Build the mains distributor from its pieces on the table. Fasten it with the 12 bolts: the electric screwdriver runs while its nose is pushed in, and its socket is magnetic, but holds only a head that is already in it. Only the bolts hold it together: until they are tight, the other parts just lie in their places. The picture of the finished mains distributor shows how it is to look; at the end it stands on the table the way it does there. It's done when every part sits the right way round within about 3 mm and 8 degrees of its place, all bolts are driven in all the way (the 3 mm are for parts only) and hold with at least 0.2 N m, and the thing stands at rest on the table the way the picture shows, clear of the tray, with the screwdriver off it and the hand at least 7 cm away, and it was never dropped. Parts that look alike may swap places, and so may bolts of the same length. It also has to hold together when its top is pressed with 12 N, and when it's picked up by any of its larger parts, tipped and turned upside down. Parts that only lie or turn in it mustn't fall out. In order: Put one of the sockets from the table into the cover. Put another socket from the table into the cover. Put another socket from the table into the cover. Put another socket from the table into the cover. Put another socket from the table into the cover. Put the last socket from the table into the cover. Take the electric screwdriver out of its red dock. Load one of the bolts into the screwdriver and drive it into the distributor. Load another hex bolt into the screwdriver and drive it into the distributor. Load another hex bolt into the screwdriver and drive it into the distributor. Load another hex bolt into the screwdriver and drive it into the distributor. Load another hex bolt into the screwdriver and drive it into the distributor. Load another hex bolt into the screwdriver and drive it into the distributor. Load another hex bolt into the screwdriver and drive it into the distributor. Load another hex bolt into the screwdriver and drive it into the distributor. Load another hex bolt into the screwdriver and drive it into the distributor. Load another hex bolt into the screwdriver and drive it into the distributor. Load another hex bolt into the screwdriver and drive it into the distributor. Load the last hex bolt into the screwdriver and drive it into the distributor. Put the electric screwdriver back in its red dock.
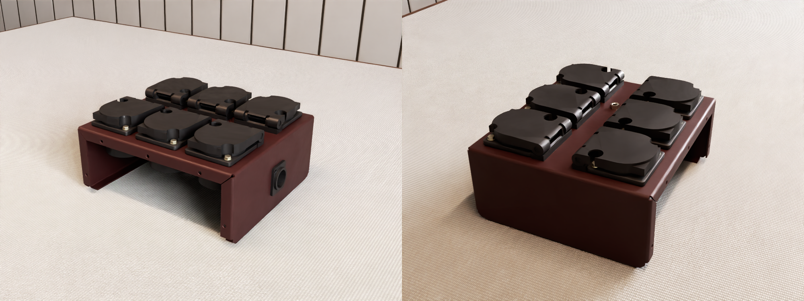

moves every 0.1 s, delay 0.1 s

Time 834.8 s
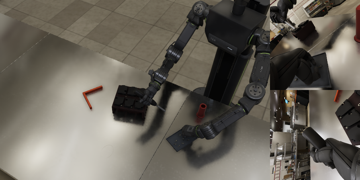C550 R512774465494476403425565488000t530553586i517530559m504529559r493525556l482524554e562790576 L573827451506599511585501447000t514470589i515452591m506464560r492466553l482467548e648759469

L502507503m500500502r500500502l500500502
L501505503
L501504502m500499501r500500501l500500501
L501502502
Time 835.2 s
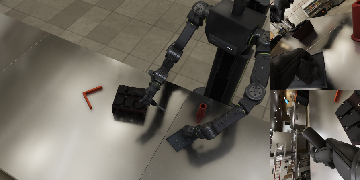C550 R512774465494476403425565488000t530553586i517530559m504529559r493525556l482524554e562790576 L574829452506599511585501447000t514470590i515451592m506464561r492466555l482467550e648760469

hold
Rm500509489 L501501502
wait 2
Li499499500
hold
Lt500501501
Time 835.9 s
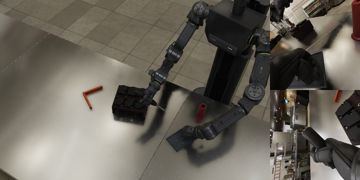C550 R512774465494476403425565488000t530553586i516530559m505529559r493525556l482524554e562790576 L574830452506599511585501447000t514470590i515451591m506463562r492466556l482467550e648761470

Ri500508488
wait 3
Rt499503499 Lt500499501i500502501
Rt499503498i501508488 Lt500496501i500504501
L501500501i500504500
Rt499503498 L501500501t500496500i501505500
Rt498504498 Lt500497500
Lt500500499i500501499
